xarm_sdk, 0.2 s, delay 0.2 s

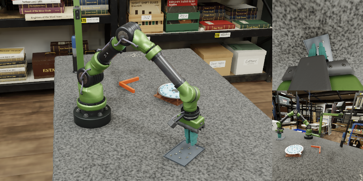R 359 -308 798, 15 9 -98, 54 -84 0, 12. Camera -90 -1337 1534, 19 88 -43, 98 -21 1
arm.set_servo_cartesian([358.7, -307.9, 797.6, 179.9, -10.1, 32.4])
arm.set_gripper_position(111)

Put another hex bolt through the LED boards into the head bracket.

arm.set_servo_cartesian([358.4, -308.1, 795.3, 179.9, -10.1, 32.4])
